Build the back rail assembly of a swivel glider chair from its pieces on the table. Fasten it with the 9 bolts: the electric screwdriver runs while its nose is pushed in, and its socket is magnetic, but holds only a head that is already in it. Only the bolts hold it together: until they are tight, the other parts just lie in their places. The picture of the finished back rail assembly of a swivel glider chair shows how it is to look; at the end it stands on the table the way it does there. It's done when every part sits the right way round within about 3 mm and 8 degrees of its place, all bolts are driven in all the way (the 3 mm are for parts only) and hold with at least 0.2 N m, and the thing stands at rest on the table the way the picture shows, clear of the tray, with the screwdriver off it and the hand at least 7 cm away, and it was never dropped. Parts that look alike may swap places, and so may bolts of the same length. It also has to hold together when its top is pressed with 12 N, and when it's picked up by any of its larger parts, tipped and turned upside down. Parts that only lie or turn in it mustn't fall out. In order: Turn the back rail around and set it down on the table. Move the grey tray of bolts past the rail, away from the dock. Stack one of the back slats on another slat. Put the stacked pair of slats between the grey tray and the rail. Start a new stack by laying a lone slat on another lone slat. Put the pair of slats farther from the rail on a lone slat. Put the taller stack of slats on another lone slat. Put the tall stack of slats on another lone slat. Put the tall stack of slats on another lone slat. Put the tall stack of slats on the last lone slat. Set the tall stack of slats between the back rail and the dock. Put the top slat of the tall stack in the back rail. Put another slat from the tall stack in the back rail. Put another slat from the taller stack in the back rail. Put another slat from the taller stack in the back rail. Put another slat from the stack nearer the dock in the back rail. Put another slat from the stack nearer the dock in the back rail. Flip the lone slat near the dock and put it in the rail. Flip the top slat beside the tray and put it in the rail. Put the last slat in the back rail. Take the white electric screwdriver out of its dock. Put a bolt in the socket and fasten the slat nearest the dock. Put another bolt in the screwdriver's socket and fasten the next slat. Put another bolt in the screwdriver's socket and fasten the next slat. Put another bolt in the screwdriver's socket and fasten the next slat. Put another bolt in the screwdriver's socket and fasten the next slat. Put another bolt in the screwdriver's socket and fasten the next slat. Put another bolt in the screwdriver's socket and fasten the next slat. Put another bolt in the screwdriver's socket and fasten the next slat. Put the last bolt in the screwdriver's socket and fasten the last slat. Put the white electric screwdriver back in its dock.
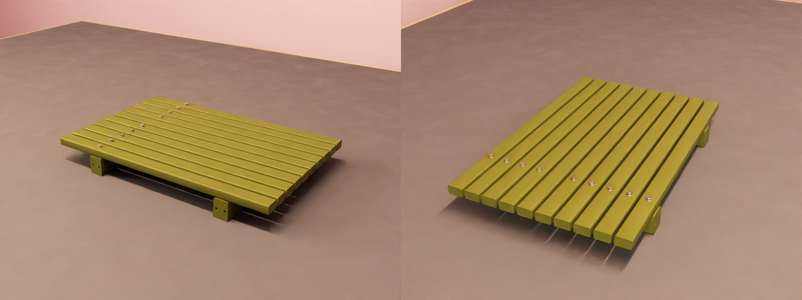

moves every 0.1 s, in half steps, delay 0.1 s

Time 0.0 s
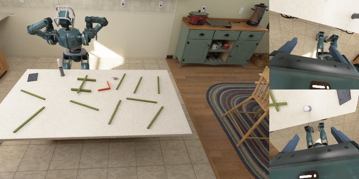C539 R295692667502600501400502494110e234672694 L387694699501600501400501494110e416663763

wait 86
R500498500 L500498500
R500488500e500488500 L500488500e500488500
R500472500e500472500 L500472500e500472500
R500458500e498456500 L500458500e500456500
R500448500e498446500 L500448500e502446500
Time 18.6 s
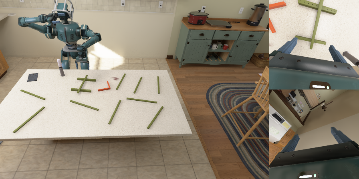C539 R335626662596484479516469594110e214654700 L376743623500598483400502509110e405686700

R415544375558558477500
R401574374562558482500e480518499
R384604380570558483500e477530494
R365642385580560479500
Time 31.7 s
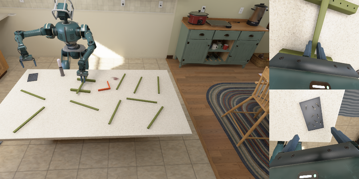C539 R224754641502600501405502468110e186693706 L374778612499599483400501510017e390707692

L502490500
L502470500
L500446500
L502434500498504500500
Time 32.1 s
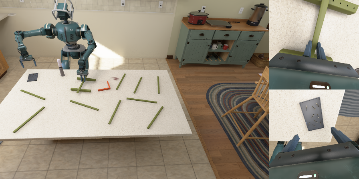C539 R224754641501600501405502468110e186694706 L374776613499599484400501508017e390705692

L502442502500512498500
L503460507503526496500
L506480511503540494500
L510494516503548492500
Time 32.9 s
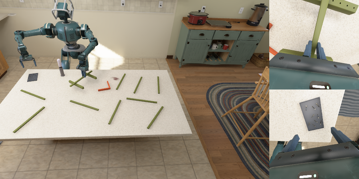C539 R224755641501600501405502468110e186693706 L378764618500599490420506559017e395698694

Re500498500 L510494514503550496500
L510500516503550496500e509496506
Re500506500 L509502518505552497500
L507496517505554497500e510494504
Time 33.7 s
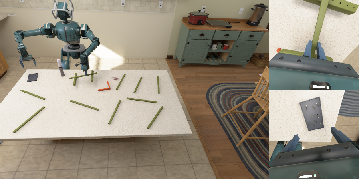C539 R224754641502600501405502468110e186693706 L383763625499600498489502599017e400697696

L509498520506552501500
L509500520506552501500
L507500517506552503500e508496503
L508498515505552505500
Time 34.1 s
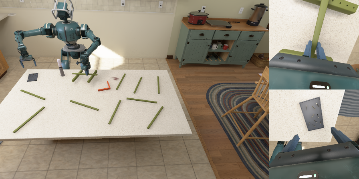C539 R224754641502600501405502468110e186693706 L385764628499600502530498595017e402698698

L507496517505552505500
L507498519505552505500
L507500517505552505500
L509500518505552505500
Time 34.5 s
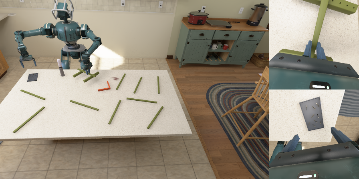C539 R224754641502600501405502468110e186693706 L386764631498600507565496575017e404698699

L509498518505550505500e507496505
Re500502500 L509498518505552507500
L507498517507552509500e506498503
L510500516507550507500
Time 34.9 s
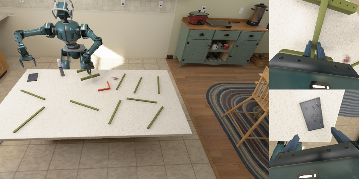C539 R224754641502600500405502468110e186693706 L388764634498599511588497548017e407698701

L510496514505550507500
L508512513505540507500
L505526507505524505500
L501540504504512503500
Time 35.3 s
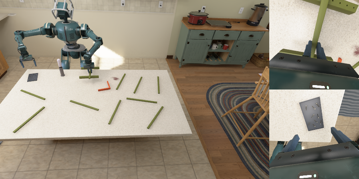C539 R224754641502600501405502468110e186693706 L390766637497599516599501511017e408699702

L499548504502506500500
L500544502
L500536500
L498524500
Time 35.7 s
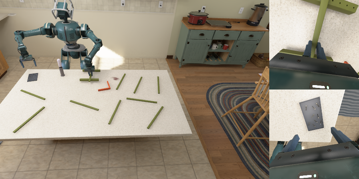C539 R224754641501600501405502468110e186693706 L390776638498599517600501507017e406704701

L498512502
L500504502
hold
L500504500500500500517
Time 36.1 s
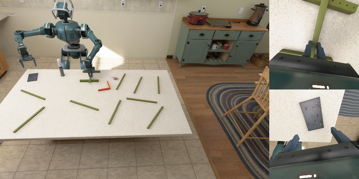C539 R224754641502600501405502468110e186693706 L389778638498598517600501507017e405705701

hold
L500502500498500500500
hold
hold
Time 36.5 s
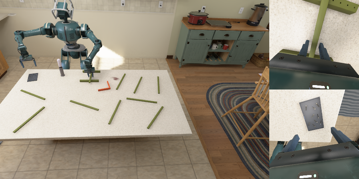C539 R224754641502600501405502468110e186693706 L389779638498599517600501507034e405706701

hold
L500492500
L500478500e508482501
Re500504500 L500460500
L500442500
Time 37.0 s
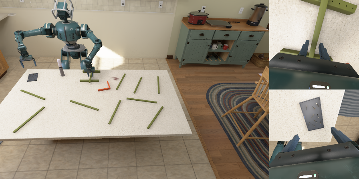C539 R224754641501600501405502468110e186694706 L389778638498599517600501507034e406704701

L500440502
L502458502
L502474500
hold
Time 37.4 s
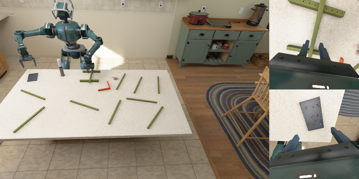C539 R224754641502600501405502468110e186694706 L389765638498599516600501507034e408698702

L500498500
hold
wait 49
R500502498
R501518492
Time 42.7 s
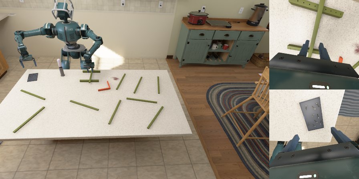C539 R224754641502600501405502468110e186694706 L390764638498599517600501507034e408697702

R503538484
R506564475 L500500500
R509584467
R511588469500500500500
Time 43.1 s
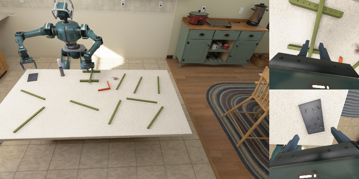C539 R225763637502600501405502468110e189697703 L389764638498599517600501507034e408697702

R508580475
R504562487e521522483
R501544496
R500526500
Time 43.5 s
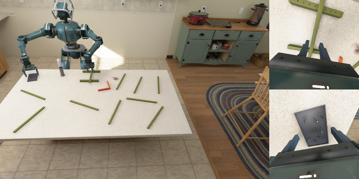C539 R227780632502600502405502468110e195704697 L390764638498599517600501507034e408697702

R498512500
R500504500
hold
R500500500
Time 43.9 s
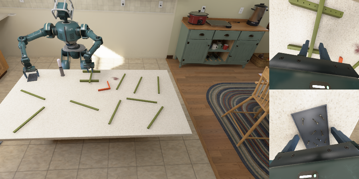C539 R226784632502600501405502468110e196705697 L390764638498599517600501507034e408697702

R498500500500500500470
hold
hold
hold
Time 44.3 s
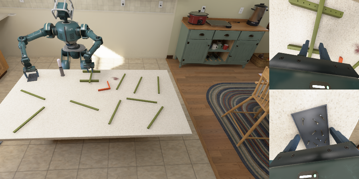C539 R226784632502600501405502468103e196705697 L390764638498599517600501507034e408697702

hold
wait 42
R502498500 L498498502500498500500
R502490502 L487492504500490498500
R500476502 L475486506498480498500
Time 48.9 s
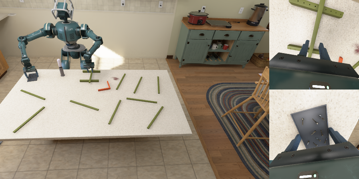C539 R226784632502600501405502468096e196705697 L389764638498599517600501507034e408697702

R502446498 L456476511497466495500
R507420497498502500500 L443468515497452491500
R516410503500506500500 L436466520497446491500
R519416505500508500500e496464501 L436466522495444493500
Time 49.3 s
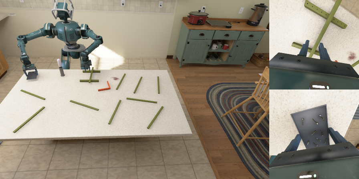C539 R227775632502600501405502469096e194702698 L381759641498599515595497532034e408695702

R524420504500508500500 L436466520497444493500
R524424504500508500500 L434464520497444493500
R523428506500508500500 L434464518497446493500
R523424506500510500500 L434460518497444493500
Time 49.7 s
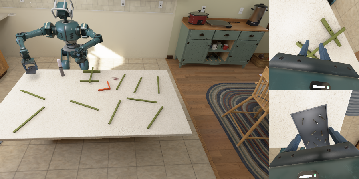C539 R232758633501600501403502475096e194695698 L366751645499599511573493568034e407690702

R523422506498510500500e504468499 L432462521497442493500e478472488
R521426507498508500500 L434466522497444495500
R523426508500508500500 L432464519497444495500
R526426504500508498500 L434464520497446495500
